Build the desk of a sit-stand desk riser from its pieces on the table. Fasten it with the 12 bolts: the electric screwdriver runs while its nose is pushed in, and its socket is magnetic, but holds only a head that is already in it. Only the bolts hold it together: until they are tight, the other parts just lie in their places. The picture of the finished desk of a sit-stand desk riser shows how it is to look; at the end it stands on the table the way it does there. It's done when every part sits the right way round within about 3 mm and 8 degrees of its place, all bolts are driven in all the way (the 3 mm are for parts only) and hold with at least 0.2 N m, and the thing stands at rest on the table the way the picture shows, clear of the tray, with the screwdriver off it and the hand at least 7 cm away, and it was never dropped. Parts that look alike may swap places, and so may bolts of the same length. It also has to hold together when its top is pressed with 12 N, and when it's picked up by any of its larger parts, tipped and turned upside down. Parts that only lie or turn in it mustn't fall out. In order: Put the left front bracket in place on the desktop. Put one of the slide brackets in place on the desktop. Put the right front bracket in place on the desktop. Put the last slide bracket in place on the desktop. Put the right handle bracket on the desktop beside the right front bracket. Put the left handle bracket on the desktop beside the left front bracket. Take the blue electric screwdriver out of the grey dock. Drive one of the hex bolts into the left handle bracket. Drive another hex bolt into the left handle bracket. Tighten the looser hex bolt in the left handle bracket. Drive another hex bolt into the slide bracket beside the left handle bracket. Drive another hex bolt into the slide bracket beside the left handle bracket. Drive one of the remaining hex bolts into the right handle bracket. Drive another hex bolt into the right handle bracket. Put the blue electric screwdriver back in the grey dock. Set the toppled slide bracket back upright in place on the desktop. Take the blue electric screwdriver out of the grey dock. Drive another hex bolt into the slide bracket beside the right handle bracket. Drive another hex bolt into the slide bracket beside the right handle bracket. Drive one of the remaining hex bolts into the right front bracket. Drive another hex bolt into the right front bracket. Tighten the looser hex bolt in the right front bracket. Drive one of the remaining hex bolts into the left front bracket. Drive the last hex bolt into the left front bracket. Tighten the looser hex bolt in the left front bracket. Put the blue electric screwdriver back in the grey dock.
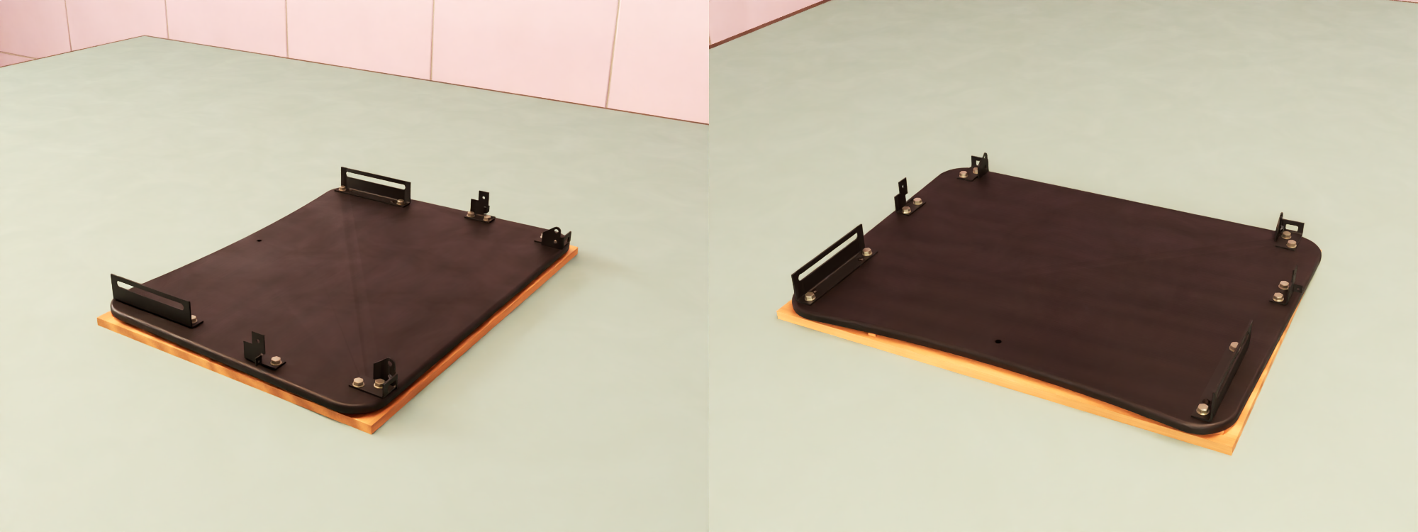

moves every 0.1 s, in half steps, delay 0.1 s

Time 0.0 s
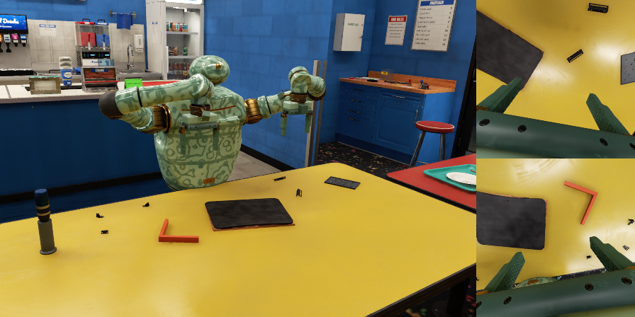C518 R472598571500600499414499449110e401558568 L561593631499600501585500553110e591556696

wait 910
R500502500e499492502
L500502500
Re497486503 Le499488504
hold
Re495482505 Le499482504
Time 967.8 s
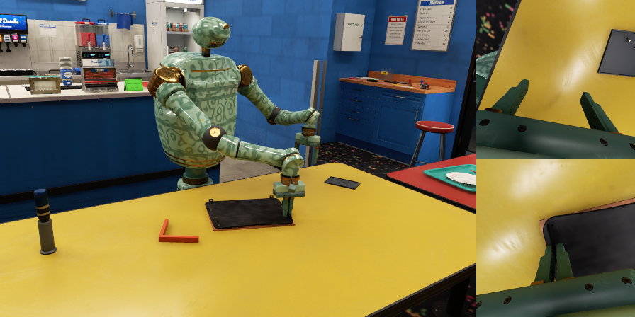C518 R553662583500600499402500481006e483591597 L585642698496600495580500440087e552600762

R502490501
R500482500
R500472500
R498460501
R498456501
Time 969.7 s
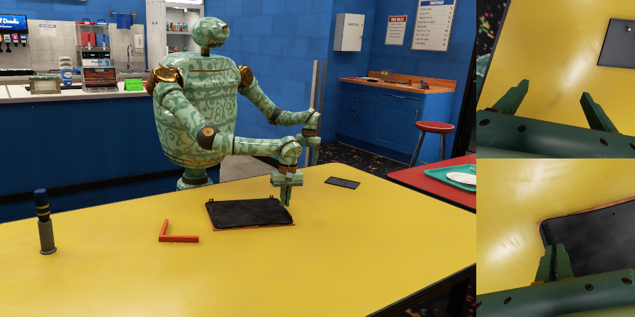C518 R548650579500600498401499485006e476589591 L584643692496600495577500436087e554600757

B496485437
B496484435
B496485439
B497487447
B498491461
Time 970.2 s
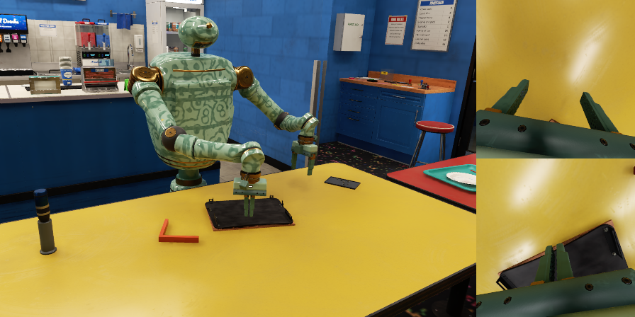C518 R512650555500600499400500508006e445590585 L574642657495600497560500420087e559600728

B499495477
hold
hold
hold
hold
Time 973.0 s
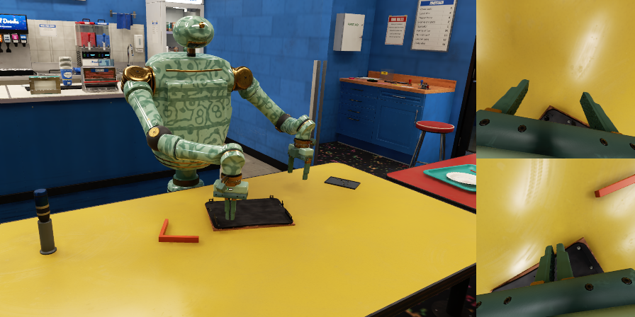C518 R499650550500600499401500516006e435590584 L569642647495600497554500416087e560600718

R500476500
R498454501
R498434501
R487432489500496500500
R474440472500490500500
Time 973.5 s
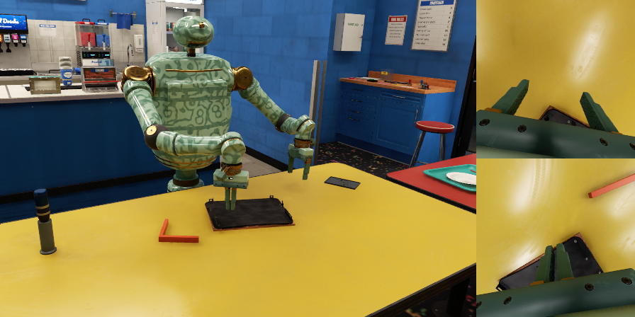C518 R499639549500600498401500515006e434588582 L569642647495600497554500416087e560600718

R456460452501484502500
R439478436502478501500
R430488426502476499500
R428490424500474500500
R423494430501474502500
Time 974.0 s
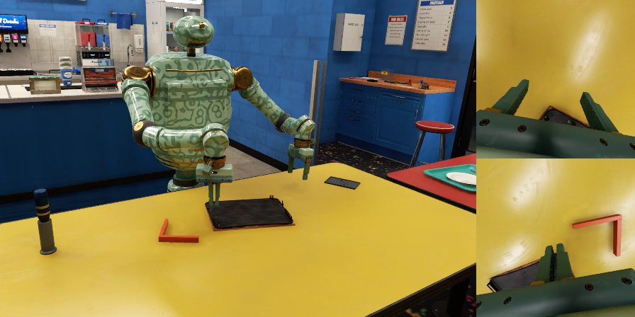C518 R485631533500600499400500497006e425583575 L569642647495600497554500416087e560600718

R418496433500476500540
R413498438498478501540
R409498446498478501540
R406496451500478500530
R404496451500478500500
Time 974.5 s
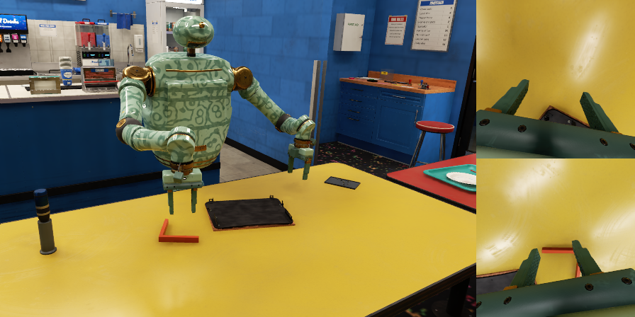C518 R462630516500600499403500474070e413581571 L569642647495600497554500416087e560600718

R403496454501478502500
R404498458501480502500
R403494464500480500500
R400488473498480501500
R397484486498480501500
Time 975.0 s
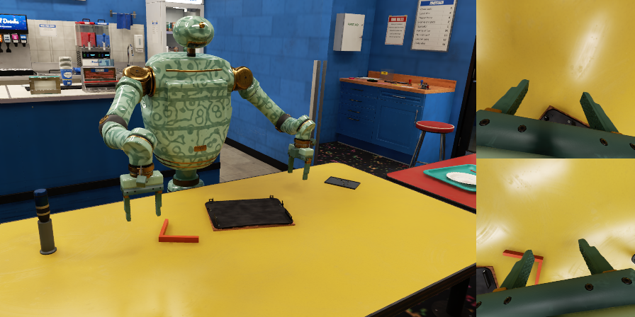C518 R435629504500600499411500455075e400578568 L569642647495600497554500416087e560600718

R395482495500480500500
R393480502500478500500
R393478502500478500500
R393476504501480502500
R396474507502480501500
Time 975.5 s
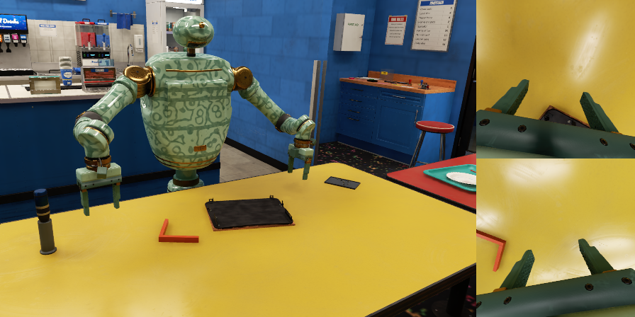C518 R406624503500600499422499438075e379576571 L569642647495600497554500416087e560600718

R400474512502478499500
R402474522500478500500
R403472530500478500500
R402472537500476500500
R407472538500476500500
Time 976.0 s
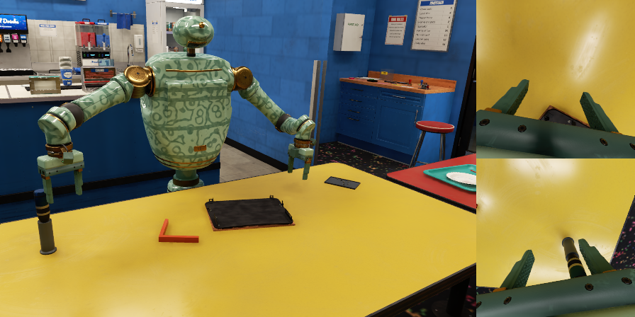C518 R379616509501600499437499423075e360571578 L569642647495600497554500416087e560600718

R410472535502478499500
R428478526502482501500
R453484517501488502500
R478492510500494500500
R493496504
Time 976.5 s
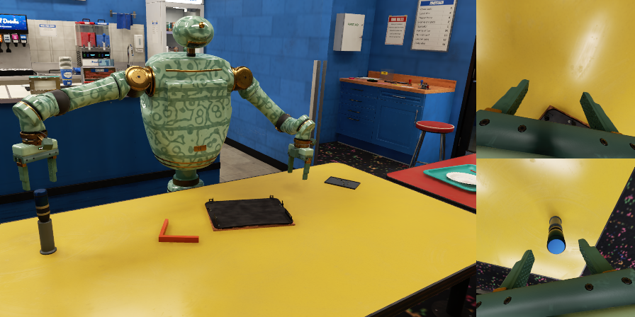C518 R361611516500600499451499413075e345561588 L569642647495600497554500416087e560600718

hold
hold
hold
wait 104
R500502500
R500510500
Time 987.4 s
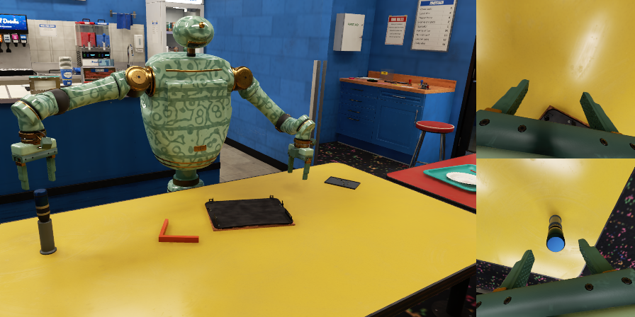C518 R360611516500600499451499413075e344561588 L569642647495600497554500416087e560600718

R500522500
R501540502
R501556504
R501564502
R500564500500500500500
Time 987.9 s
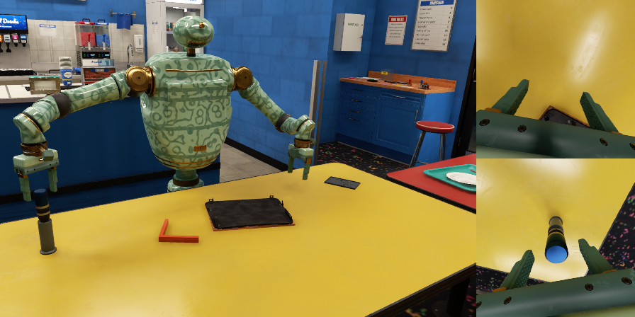C518 R361621516500600499451500413075e345564589 L569642647495600497554500416087e560600718

R500554500
R500540500
R500526500
R500514500
hold
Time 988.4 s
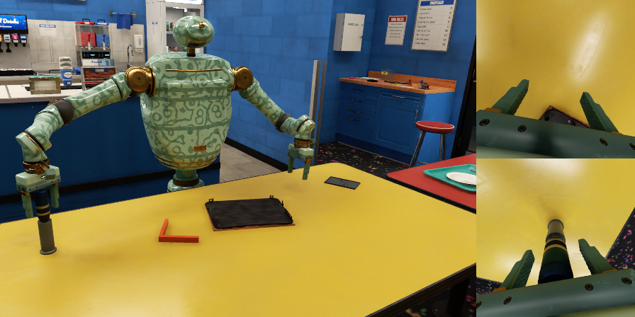C518 R361633516501600500451500413075e347570588 L569642647495600497554500416087e560600718

hold
R500498500500500500460
R500500500500500500460
R501500502500500500460
R499500502500500500464
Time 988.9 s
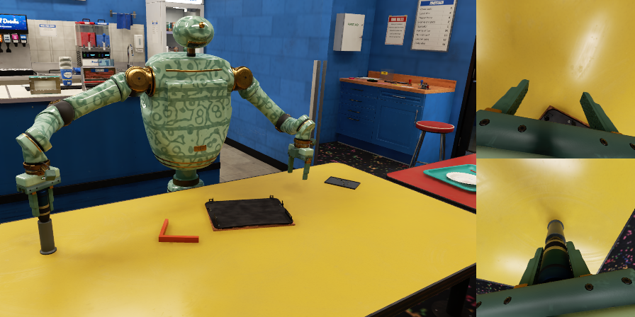C518 R361633516500600499451500413036e347571588 L569642647495600497554500416087e560600718

hold
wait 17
R499496502
R499488502
R501470502
R503450503
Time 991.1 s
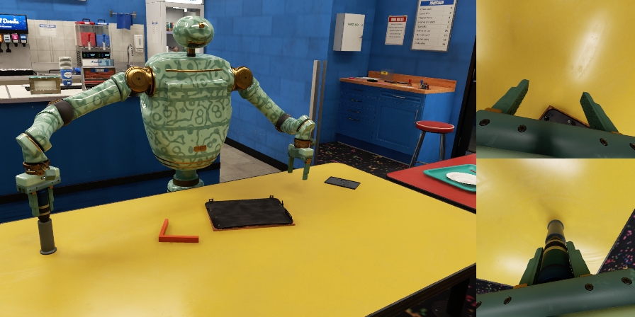C518 R361633516501600499451500413036e347570589 L569642646495600497554500416087e560600718

R503430503
R502414499
R501408498
R502408499
R500424500
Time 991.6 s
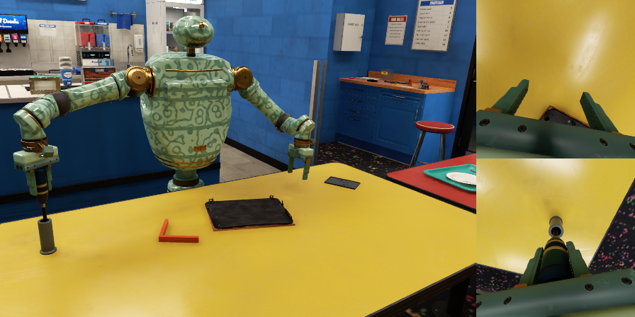C518 R361614516500600499451500413036e344562588 L569642647495600497554500416087e560600718

R500448500
R500470500
hold
hold
hold
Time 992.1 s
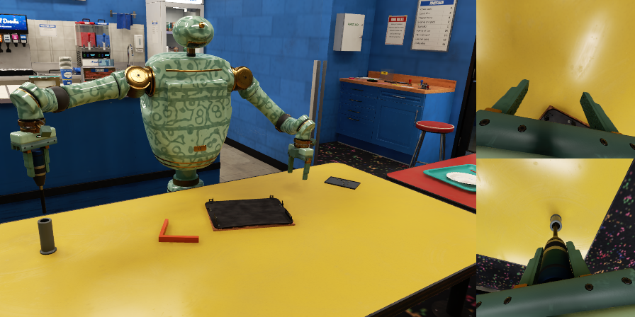C518 R361602516500600500451500413036e345558587 L569642647495600497554500416087e560600718

hold
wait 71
B500503500
B500511500
B500523499
B500534499
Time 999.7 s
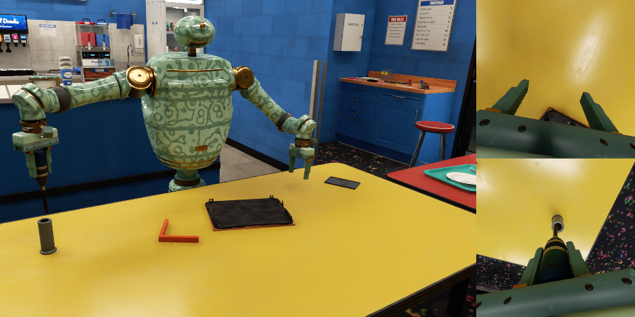C518 R363603517501600500451500413036e346558588 L571642648495600497554500416087e562600719

B500542500
B500549499
B500552499
B500553499
B500551499
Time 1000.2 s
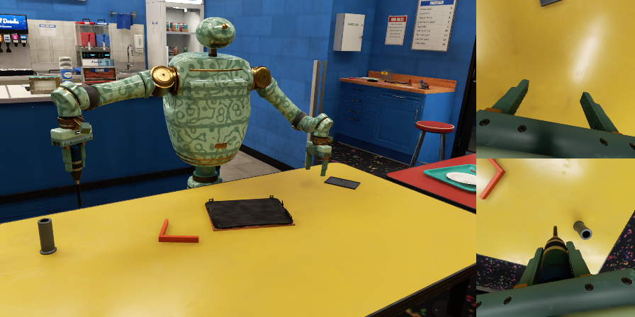C518 R385602531501600500451500413036e366558601 L593642661495600497554500416087e582600731

B500545499
B500537499
B500526500
B500514500
hold
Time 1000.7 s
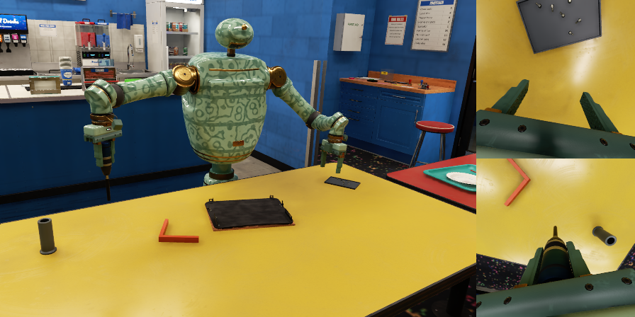C518 R402602542500600499450500413036e385558613 L610642672495600497553500415087e601600742

hold
hold
hold
hold
hold
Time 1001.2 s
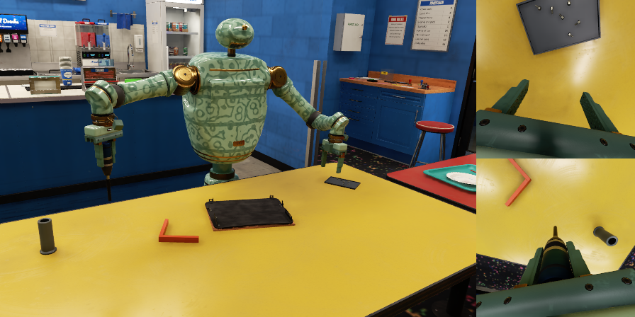C518 R402602543500600499450500413036e386558614 L610642672495600497553500415087e602600743

hold
hold
hold
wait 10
L504500501500494500500
L510502499502486499500
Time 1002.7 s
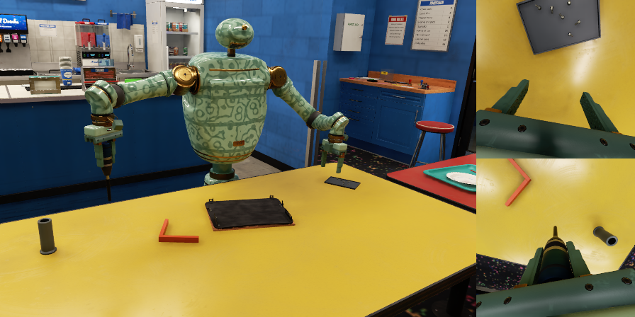C518 R402602542500600500450500413036e386558614 L610642672495600497553500415087e602600743

L521504501503470497500
L533508501507452496500
L544510501507438496500e504498484
L548510500507432494500
L546512500506430492500
